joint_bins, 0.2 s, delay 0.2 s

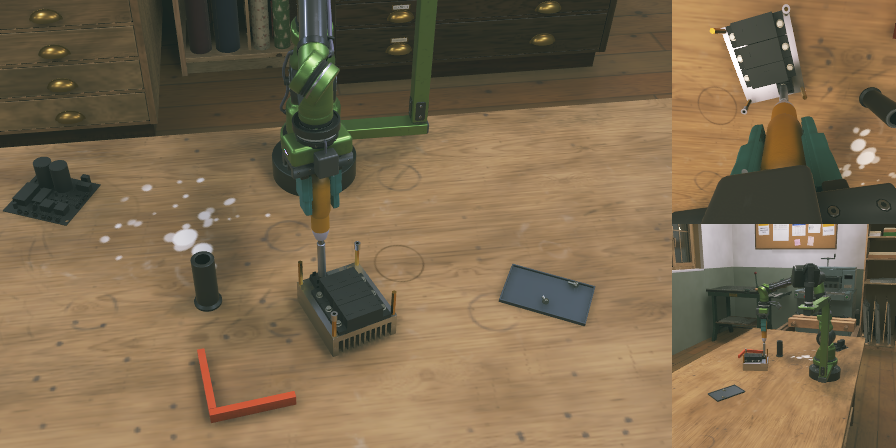R joints 4 6 -1 103 -22 83 -45, 366 -30 228, 1 2 -100, 26 -97 -2, 34. Camera 1372 -139 1070, -74 10 -66, 13 99 0

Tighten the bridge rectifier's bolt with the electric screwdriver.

128 128 128 128 128 128 128 0
